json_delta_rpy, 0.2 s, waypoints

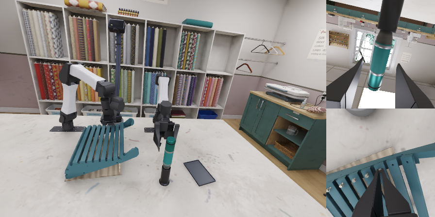R 167 1 110, -16 8 -98, 7 100 7, 6. L 464 275 145, 99 -5 -16, 5 100 0, 62. Camera 990 135 556, -91 18 -37, 15 98 11

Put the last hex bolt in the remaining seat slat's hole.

{"right": {"position": {"x": 0.0, "y": 0.0, "z": -0.6}, "rotation": {"roll": -0.1, "pitch": 0.1, "yaw": 0.0}, "grip": 0.28}, "left": {"position": {"x": 0.1, "y": 0.1, "z": 0.1}}}
